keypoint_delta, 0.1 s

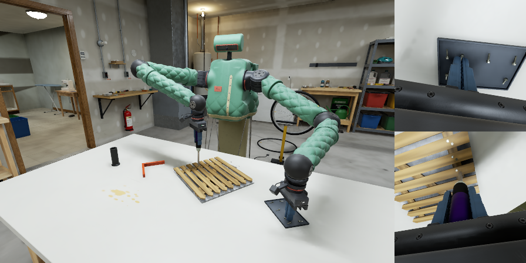R 3 371 973, 1 100 0, -45 0 89, 29. L 343 524 586, 0 100 1, -7 -1 100, 2. Base. Camera 539, 0 31 95, 100 0 0

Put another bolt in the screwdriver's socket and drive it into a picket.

R500504500496500509505500492 L500500501500500502500499493 B500500500
